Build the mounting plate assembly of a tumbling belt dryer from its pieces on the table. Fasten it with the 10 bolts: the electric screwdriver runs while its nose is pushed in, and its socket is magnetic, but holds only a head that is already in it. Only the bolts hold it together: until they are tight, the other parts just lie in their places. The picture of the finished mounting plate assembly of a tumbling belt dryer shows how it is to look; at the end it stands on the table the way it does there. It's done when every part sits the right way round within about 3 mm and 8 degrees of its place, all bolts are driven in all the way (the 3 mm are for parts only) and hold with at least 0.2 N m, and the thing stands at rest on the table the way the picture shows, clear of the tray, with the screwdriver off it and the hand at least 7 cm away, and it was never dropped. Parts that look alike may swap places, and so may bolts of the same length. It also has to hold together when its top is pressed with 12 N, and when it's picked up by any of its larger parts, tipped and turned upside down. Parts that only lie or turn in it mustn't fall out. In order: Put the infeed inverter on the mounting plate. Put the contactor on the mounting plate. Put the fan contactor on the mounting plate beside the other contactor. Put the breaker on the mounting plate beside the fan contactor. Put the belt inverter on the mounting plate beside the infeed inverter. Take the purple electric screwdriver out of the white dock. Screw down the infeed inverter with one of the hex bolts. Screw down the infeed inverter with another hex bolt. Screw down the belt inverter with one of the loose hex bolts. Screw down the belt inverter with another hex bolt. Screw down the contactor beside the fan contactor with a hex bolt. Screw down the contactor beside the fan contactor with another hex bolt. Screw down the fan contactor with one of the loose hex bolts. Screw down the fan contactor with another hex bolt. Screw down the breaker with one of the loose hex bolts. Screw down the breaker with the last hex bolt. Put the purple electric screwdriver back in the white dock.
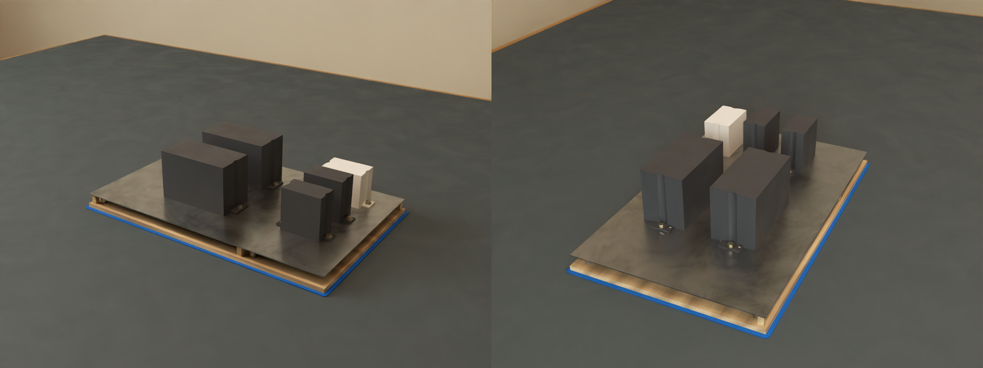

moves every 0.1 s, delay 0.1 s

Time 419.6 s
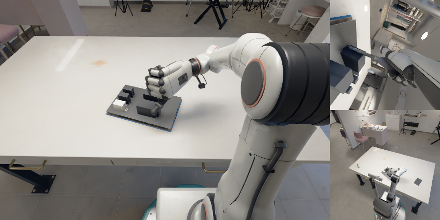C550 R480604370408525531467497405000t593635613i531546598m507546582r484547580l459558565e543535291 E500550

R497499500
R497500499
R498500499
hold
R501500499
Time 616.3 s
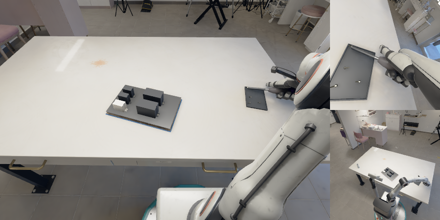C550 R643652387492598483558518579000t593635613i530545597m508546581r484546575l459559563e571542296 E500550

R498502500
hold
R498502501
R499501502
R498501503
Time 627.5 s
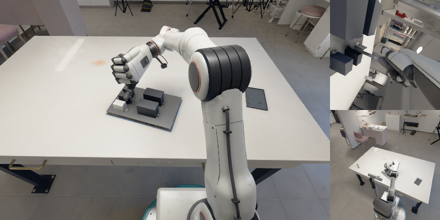C551 R445604384404529506495503400000t593635613i530545597m508546581r484546574l459559563e529550317 E500550

hold
R501499499500500498500
hold
R501498499
hold
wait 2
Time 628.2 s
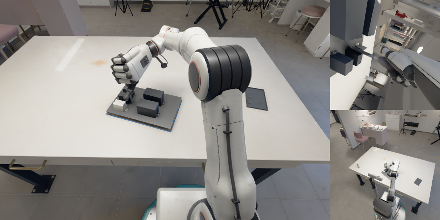C551 R445605384405530506495503400000t593635613i530545597m508546581r484546574l459559563e529550317 E500550

hold
hold
hold
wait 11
R499499499
R498500499
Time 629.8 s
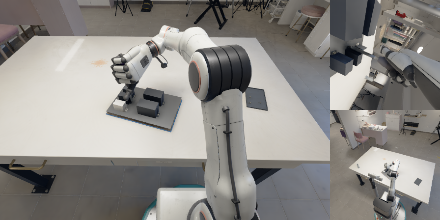C551 R445605384405530506495503400000t593635613i530545597m508546581r484546574l459559563e529550317 E500550

R498500499
R499500499
R500501499
R501501499
hold
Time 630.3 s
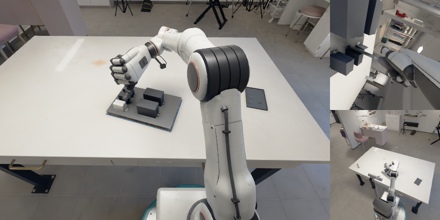C550 R444606384405530505495503400000t593635613i530545597m508546581r484546574l459559563e529551317 E500550

R501499499
R501500499
hold
R501498499
hold
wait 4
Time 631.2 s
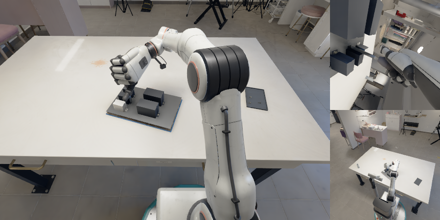C551 R444606384405530506495503400000t593635613i530545597m508546581r484546574l459559563e528551317 E500550

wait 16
R501496499
R501495499
R500496499
hold
R500499499
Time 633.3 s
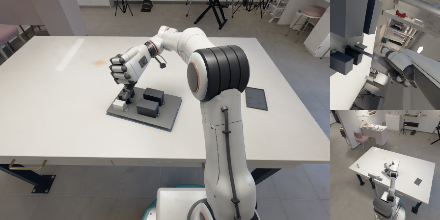C550 R444605384405530506495503400000t593635613i530545597m508546581r484546574l459559563e528550317 E500550

hold
R501500499
hold
R501500499
hold
R501500499
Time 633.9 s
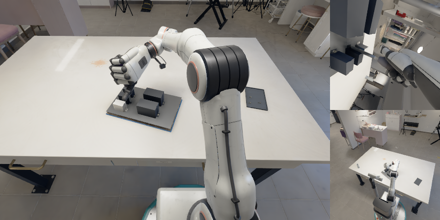C551 R444606384405530506495503400000t593635613i530545597m508546581r484546574l459559563e528551317 E500550

hold
R502500499
R502500499
R501500499
hold
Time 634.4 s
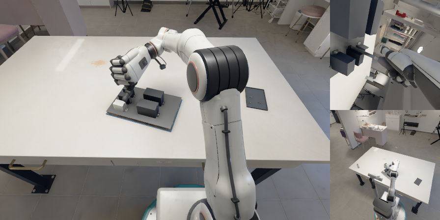C551 R444607384405530506495503400000t593635613i530545597m508546581r484546574l459559563e528551317 E500550

R501499499
R501499499
R501500499
hold
R501500499
R501498499
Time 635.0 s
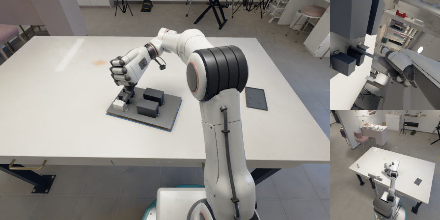C550 R444607384405530506495503400000t593635613i530545597m508546581r484546574l459559563e528551317 E500550

hold
hold
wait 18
R501499499
R500501499
R500503499
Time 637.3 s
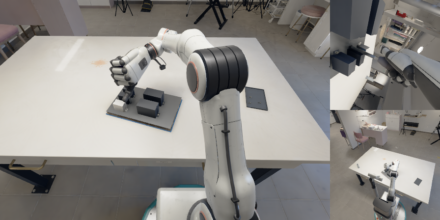C551 R444607384405530506495503400000t593635613i530545597m508546581r484546574l459559563e528551317 E500550

R499504498
hold
R500502499
R500502499
R500502499
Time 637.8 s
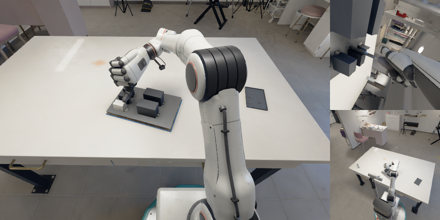C550 R443608384405531505495503400000t593635613i530545597m508545581r484546574l459559563e528551318 E500550

R499502499
hold
R499502498
hold
Rr500502497
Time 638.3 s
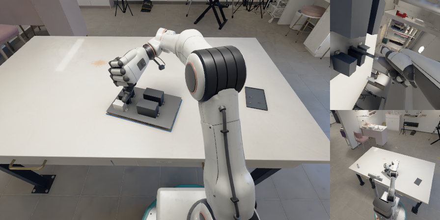C550 R442609384405532505495503400000t593635613i530545597m508545581r484546574l459559563e527551318 E500550

R501501499
R502502499
R503502500
hold
hold
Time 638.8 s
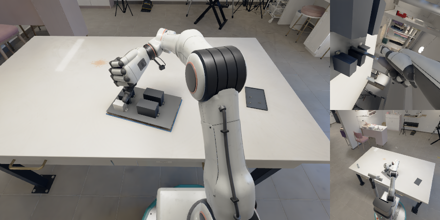C550 R443609384405531505495503400000t592635613i530545597m508545581r484545574l459559563e528551318 E500550

R501502498
R500502497
R500502497
hold
hold
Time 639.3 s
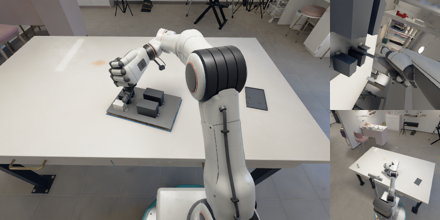C550 R443609384405531505495504400000t593635613i530545597m508545581r484545574l459559563e528551318 E500550

R500502499
R500503500
R500502501
R500502501
hold
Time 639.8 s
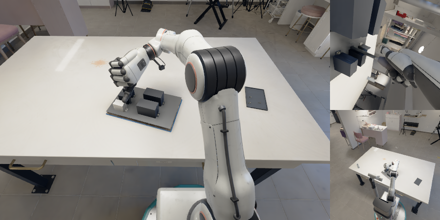C550 R442609384405532505495503400000t592635613i530545597m508545581r484545574l459559563e527552318 E500550

R501502499
R501502498
hold
R501502498
hold
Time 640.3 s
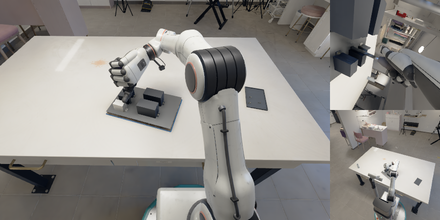C550 R443609384405531505495503400000t592635613i530545597m508545581r484545574l459559563e528552318 E500550

hold
R500503499
hold
hold
hold
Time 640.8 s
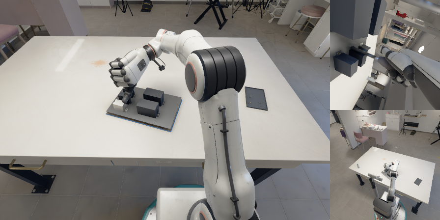C550 R443609384405532505495503400000t592635613i530545597m508545581r484545574l459559563e527552318 E500550

hold
hold
hold
hold
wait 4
R501503499
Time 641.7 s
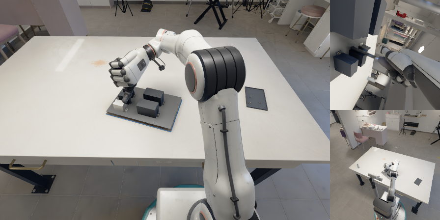C550 R443609384405532505495503400000t593635613i530546597m508545581r484545574l459559563e527552318 E500550

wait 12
R501502498
R502500498
R502498499
R503496499
R503495499
R502492498
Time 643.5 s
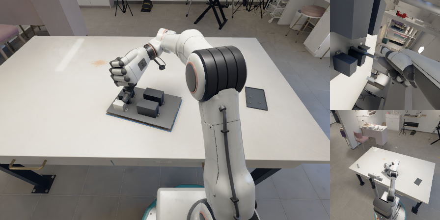C550 R443608384405531505495503400000t593635613i530546597m508545581r484545574l459559563e528551318 E500550

R502489498
hold
R501497499
hold
hold
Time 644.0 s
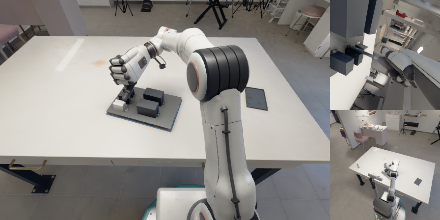C550 R443606384405530506495503400000t593635613i530546597m508545581r484545574l459559563e528551317 E500550

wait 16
R501497499
R501494499
R502489499
R504484498
R505478497
